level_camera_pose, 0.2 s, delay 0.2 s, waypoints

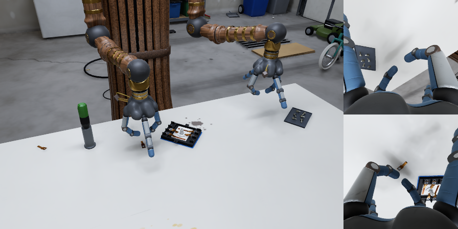R -113 684 876, 0 100 0, 95 0 32, 15, tips 0 -18 162, 145 0 158, 0 17 162, -144 0 158. L 426 616 1103, 0 100 0, -93 0 -36, 33, tips 0 26 163, 145 0 158, 0 -26 163, -145 0 159. Base. Camera 745, 0 56 83, 100 -1 0
R472671469500600500595500532015t500500500i500500500m500500500r500500500 L606654526500600500407500464033t500500500i500500500m500500500r500500500 B500500500

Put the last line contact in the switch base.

R472672469500600500594500533016m500501501r499500499 L606654526500600500407500464032m500502500r498500498
